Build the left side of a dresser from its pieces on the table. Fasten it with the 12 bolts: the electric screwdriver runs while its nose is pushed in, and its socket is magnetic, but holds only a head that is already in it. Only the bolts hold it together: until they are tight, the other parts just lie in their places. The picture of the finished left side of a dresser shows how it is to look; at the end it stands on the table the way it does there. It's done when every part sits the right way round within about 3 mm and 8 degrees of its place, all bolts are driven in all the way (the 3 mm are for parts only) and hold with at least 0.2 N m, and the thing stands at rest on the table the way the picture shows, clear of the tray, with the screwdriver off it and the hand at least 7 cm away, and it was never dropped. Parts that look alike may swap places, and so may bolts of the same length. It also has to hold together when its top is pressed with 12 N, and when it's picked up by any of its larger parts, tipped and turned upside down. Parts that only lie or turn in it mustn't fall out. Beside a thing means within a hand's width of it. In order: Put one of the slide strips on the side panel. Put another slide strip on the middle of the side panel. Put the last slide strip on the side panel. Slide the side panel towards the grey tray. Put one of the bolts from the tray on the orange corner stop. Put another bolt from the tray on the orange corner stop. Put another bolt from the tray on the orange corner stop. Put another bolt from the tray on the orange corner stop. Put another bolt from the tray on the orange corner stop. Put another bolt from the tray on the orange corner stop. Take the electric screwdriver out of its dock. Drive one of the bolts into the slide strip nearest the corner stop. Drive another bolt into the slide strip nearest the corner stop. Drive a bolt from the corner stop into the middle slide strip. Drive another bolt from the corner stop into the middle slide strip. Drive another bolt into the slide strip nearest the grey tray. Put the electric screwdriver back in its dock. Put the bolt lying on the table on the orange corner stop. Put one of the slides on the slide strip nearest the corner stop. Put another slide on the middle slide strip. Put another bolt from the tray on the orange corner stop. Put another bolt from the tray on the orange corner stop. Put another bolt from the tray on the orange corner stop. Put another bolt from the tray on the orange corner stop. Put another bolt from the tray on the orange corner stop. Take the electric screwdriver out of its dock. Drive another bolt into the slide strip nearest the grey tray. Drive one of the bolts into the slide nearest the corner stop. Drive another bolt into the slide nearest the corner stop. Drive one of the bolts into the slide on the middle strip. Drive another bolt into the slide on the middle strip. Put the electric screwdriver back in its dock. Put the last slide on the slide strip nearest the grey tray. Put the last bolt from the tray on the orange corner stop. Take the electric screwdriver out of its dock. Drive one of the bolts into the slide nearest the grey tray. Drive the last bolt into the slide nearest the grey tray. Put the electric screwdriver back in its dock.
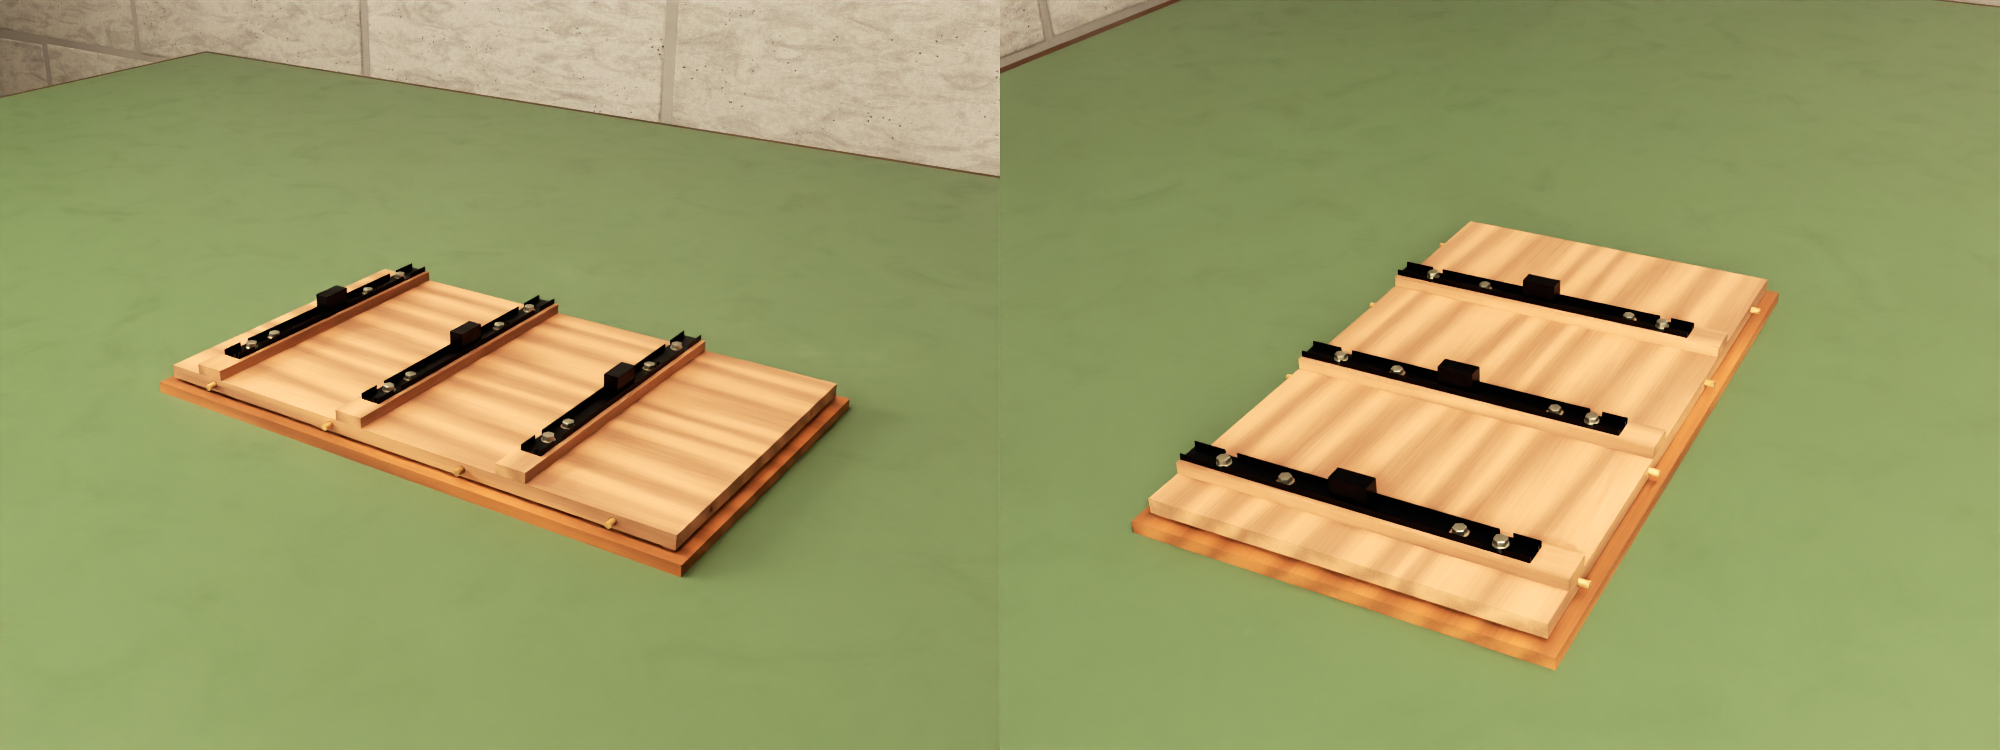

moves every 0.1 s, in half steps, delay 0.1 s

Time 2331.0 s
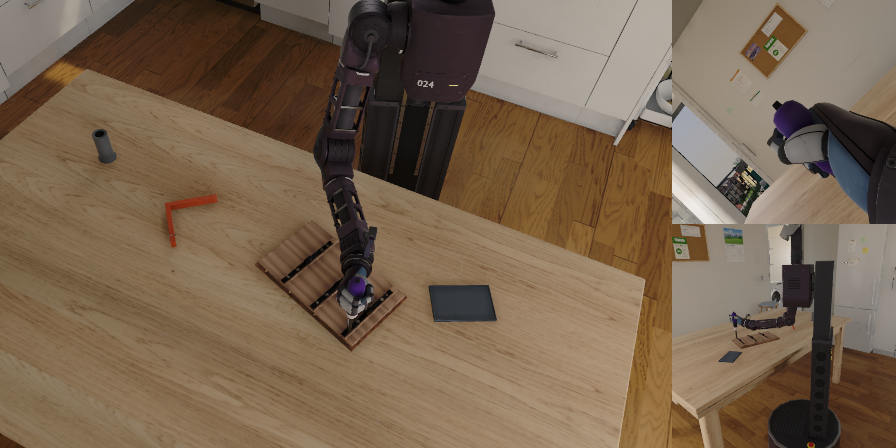C552 R533757396556487418417482447000t530550588i516528565m505529564r493523560l482523557e515759507

hold
hold
hold
Re539514509
hold
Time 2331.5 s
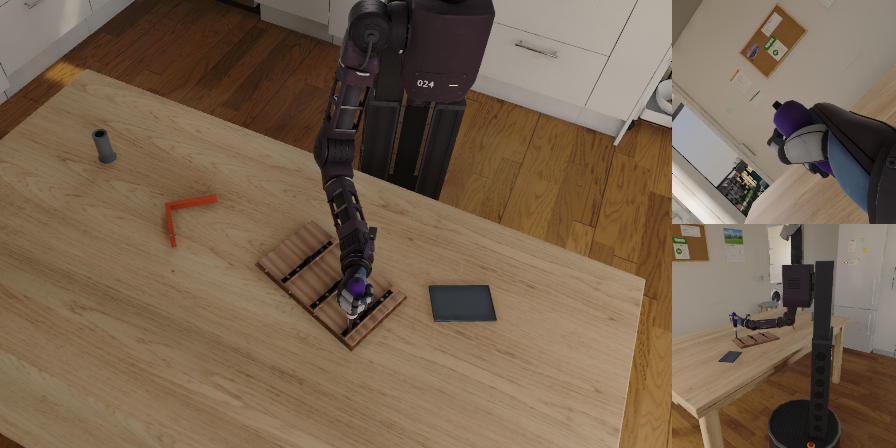C552 R533757396556487418417482447000t530550588i516528565m505529564r493523560l482523557e515759507

hold
hold
Rr499513481
hold
hold
